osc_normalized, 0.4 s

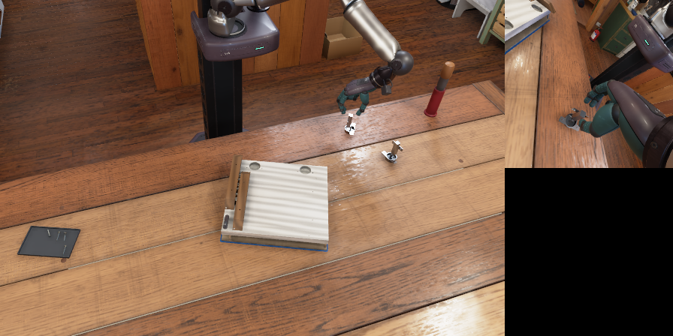R 449 332 95, 0 -1 -100, -55 -83 1, 35, tips 15 22 124, 23 72 125, 6 72 125, -10 40 66, -21 39 59. Base. Camera 1467 -368 1087, -64 21 -74, 31 95 1

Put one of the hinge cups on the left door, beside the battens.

[0.007, 0.001, -0.122, 0.000, 0.000, 0.000, 0.28, 0.000, 0.000, 0.000, 0.000, 0.000, 0.000, 0.000, 0.000, 0.000, 0.000, 0.000, 0.000, 0.000, 0.000, 0.000, 0.000, 0.000, 0.000]
